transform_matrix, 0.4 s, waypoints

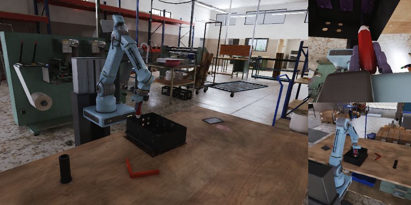R 459 -10 188, -20 -5 -98, 25 -97 0, 27. Base. Camera 1338 -778 559, -67 69 -28, 70 71 4
matrix: 0.946 0.254 -0.202 0.459 0.249 -0.967 -0.050 -0.010 -0.208 -0.003 -0.978 0.188; gripper: 0.027
base: 0.000 0.000 0.000

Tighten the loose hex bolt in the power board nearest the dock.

matrix: 0.946 0.252 -0.203 0.465 0.247 -0.968 -0.052 -0.014 -0.209 -0.001 -0.978 0.201; gripper: 0.000
base: 0.000 0.000 -0.001
